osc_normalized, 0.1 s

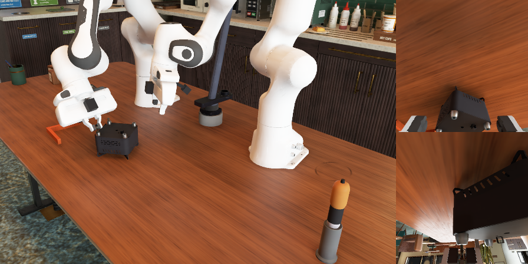R 494 -49 870, -5 61 -79, -100 -1 5, 8. L 287 28 915, 16 -7 -99, 38 93 0, 80. Camera 975 980 1368, -61 -66 -43, -74 67 1

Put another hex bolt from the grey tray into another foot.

[0.000, 0.000, -0.002, 0.000, 0.000, 0.000, 0.86, 0.000, 0.000, 0.000, 0.000, 0.000, 0.000, -0.99]
